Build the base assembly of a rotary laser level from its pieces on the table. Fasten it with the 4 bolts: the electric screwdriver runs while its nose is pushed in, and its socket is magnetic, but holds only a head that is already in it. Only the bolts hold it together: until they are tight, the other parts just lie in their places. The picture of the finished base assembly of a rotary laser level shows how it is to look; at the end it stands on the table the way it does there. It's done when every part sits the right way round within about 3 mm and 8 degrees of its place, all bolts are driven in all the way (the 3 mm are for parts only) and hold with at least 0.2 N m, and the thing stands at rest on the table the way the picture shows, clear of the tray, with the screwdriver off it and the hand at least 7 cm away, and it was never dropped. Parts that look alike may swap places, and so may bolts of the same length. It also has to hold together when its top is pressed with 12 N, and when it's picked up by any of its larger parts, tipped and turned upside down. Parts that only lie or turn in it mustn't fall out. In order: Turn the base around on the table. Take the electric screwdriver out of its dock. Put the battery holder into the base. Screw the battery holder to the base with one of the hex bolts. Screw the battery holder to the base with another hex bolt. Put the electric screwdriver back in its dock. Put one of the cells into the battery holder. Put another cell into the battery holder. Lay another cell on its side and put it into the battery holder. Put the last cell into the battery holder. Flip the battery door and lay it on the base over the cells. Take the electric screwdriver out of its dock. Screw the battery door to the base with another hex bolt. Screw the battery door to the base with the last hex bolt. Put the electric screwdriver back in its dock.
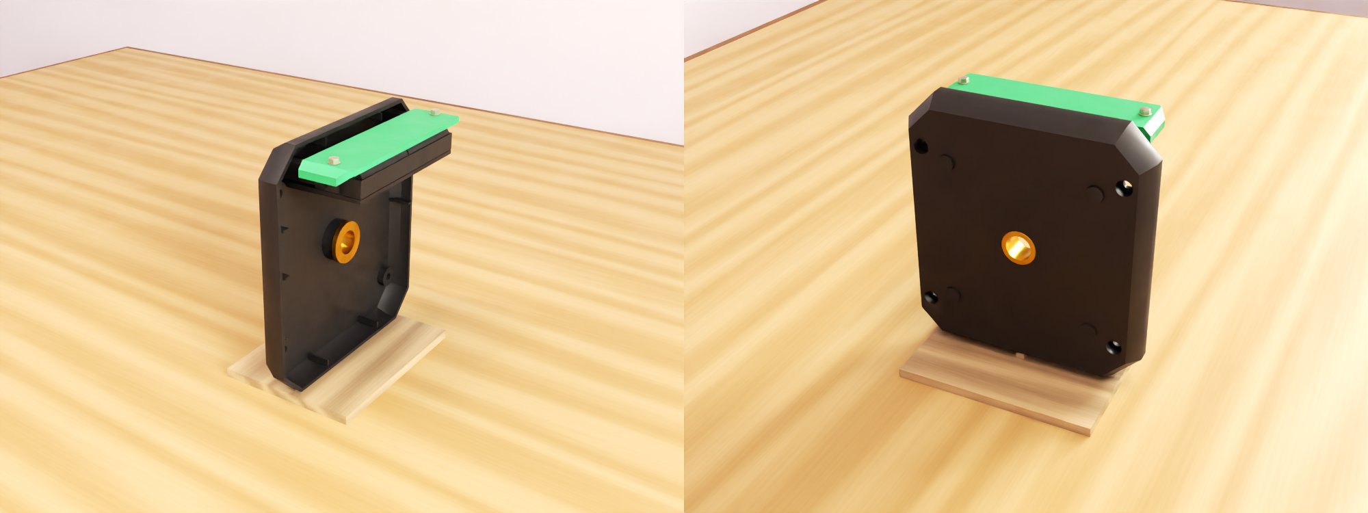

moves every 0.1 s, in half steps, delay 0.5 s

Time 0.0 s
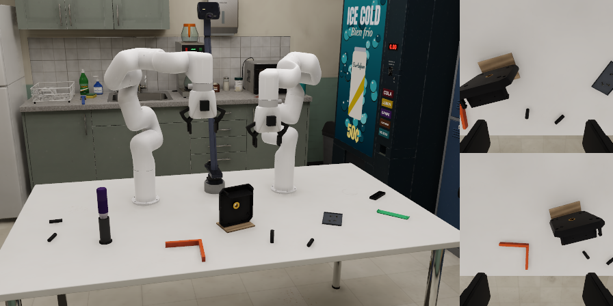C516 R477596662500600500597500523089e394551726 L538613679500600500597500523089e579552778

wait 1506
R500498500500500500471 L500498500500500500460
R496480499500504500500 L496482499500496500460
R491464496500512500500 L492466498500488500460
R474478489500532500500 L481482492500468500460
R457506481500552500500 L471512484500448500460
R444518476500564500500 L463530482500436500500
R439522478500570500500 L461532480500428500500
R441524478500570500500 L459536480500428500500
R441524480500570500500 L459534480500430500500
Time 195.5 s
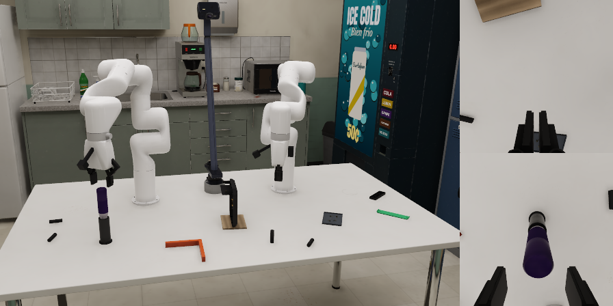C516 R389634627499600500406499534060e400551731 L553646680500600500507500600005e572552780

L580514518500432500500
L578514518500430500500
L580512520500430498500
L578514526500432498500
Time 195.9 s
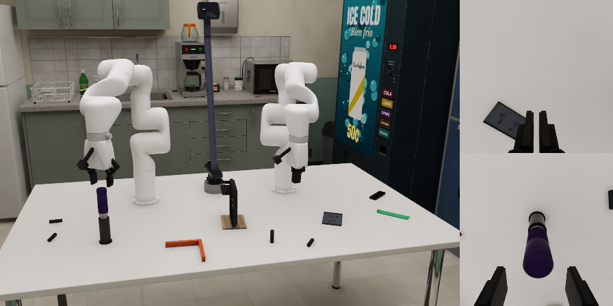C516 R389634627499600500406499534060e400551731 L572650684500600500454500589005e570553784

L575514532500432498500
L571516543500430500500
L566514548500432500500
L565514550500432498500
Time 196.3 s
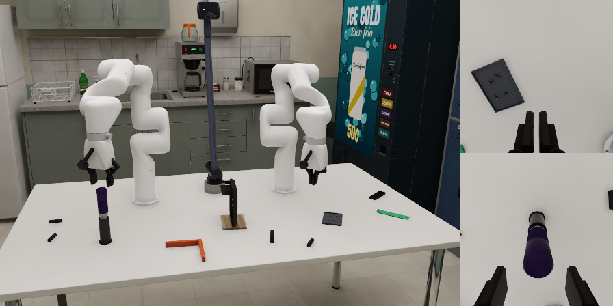C516 R389634627499600500406499534060e400551731 L592653688500600500412500547005e567553784

L567516552500430498500
L567516552500430498500
L569514551500430498500
L567512550500430500500
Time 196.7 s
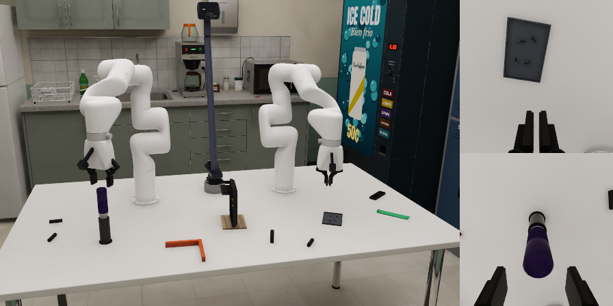C516 R389634627499600500406499534060e400551731 L606656695500600500400500503005e564552783

L567514550500430500500
L567514550500432498500
L569512551500432498500
L570512549500432498500
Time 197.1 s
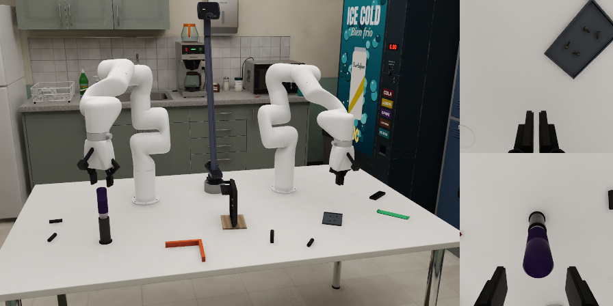C516 R389634627499600500406499534060e400551731 L621659706500600500413500452005e562552781

L568514548502430500500
L566514546500430500500
L568514548500430498500
L564514546500432498500
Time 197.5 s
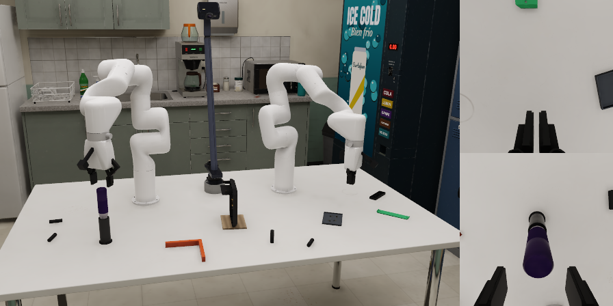C516 R389634627499600500406499534060e400551731 L636662717499600500450500414005e563551776

L566514546500432498500
L566514548500434500500
L560516545500438500500
L553522539500446498500
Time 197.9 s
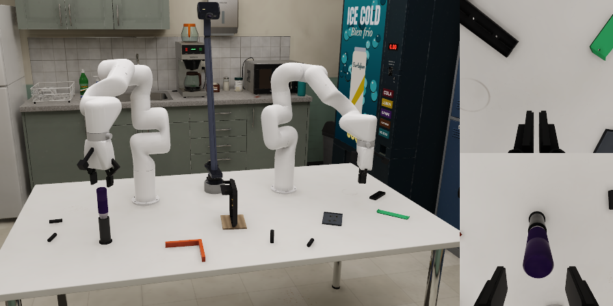C516 R389634627499600500406499534060e400551731 L651665728499600500501500400005e570550768

L541530529500460498500
L522536515500480500500
L507536506500494500500
L500522502
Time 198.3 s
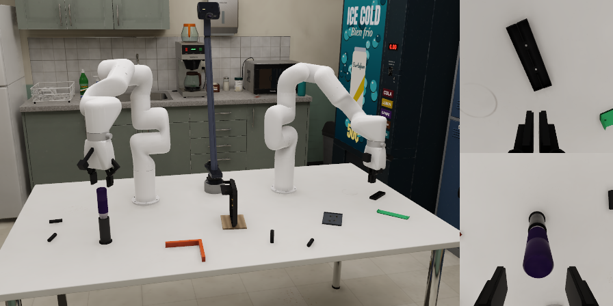C516 R389634627499600500406499534060e400551731 L665668738499600500550500414005e579551761

L500506500500500498500
L500500498
hold
hold
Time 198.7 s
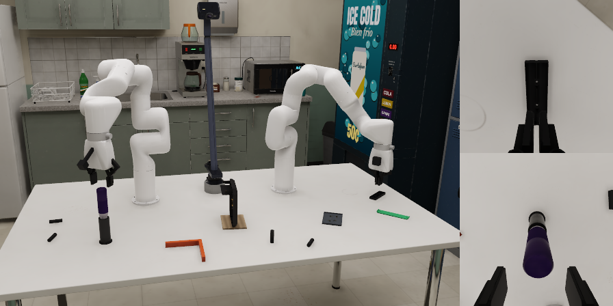C516 R389634627499600500406499534060e400551731 L674674745499600500574501433005e588554755

hold
hold
hold
hold
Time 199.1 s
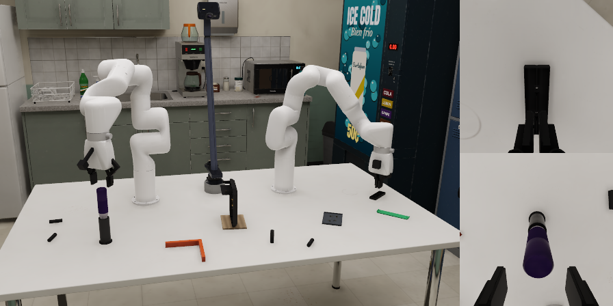C516 R389634627499600500406499534060e400551731 L674677745500600500575500433005e590555754

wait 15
R500506500
R498528498
R497550495
R497558495500502500500
R499554496
R498548500
R498536502
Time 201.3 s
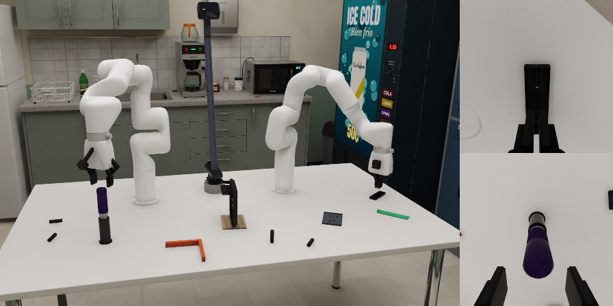C516 R389634627499600500406499534060e400551731 L674677745500600500574500433005e590555754

R498518500
hold
hold
R500498500500500500460
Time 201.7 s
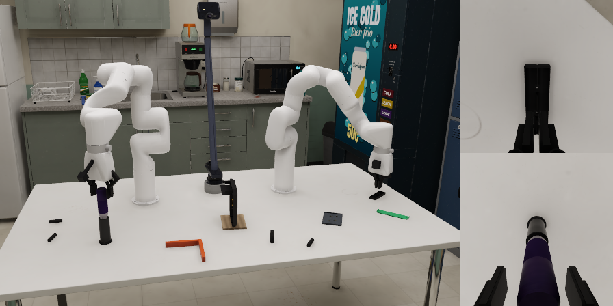C516 R388645626499600500406499535060e401550726 L674677745500600500574500433005e590555754

R500500500500500500460
R500500500500500500460
hold
R500500500500500500460
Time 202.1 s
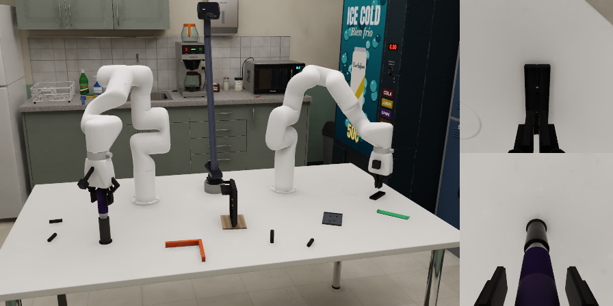C516 R388650626499600500406499535060e401550724 L674677745500600500575500433005e590555754

R500500500500500500460
R500500500500500500464
hold
hold
hold
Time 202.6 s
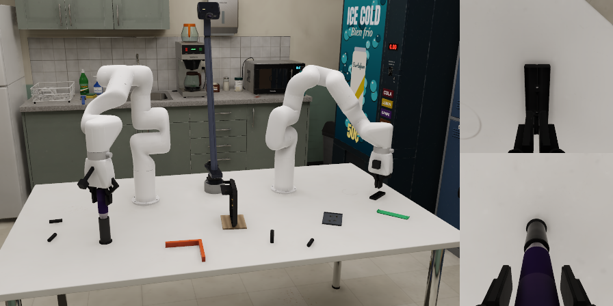C516 R388650626499600500406499535046e401550724 L674677745500600500575500433005e590555754

hold
hold
hold
hold
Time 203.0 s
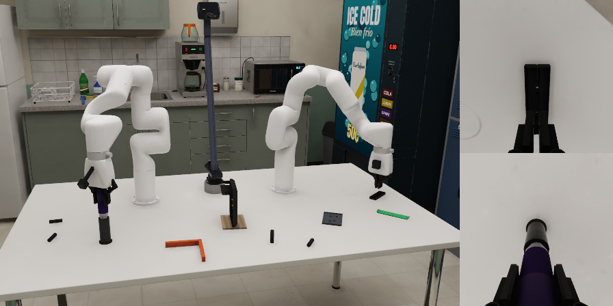C516 R388650626499600500406499535036e401550724 L674677745500600500574500433005e590555754

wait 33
R500496500
R500476500
R500450502
R500420500
R498408498
R499394496
R504396501500498500500
R528404514500490500500
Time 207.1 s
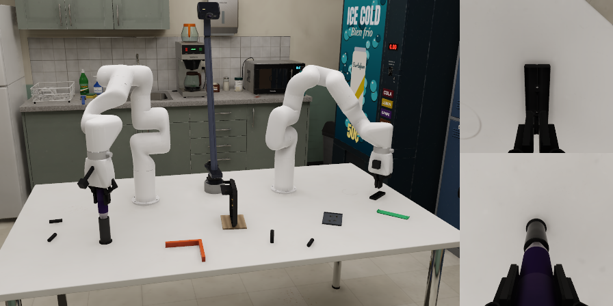C516 R388649626499600500406499535036e401550725 L674677745500600500574500433005e590555754

R555422530500482500500
R580444541500474500500
R589452544500470500500e481510541
R590464549502470500500
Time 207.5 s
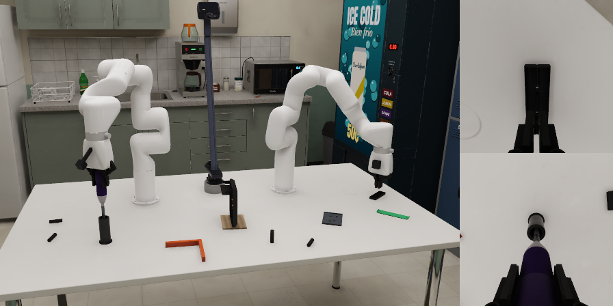C516 R388631626499600500406499535036e400550731 L674677745500600500575500433005e590555754

R586464548500472500500
R589462546500470498500
R583466541502472500500
R574470535502476500500
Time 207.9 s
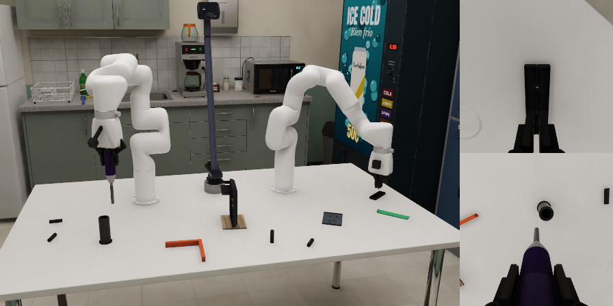C516 R401613633500600499402500520036e397552741 L674677745500600500575500433005e590555754

R567474532500478498500
R550480524500484498500
R541484519500488500500
R522490511500492500500
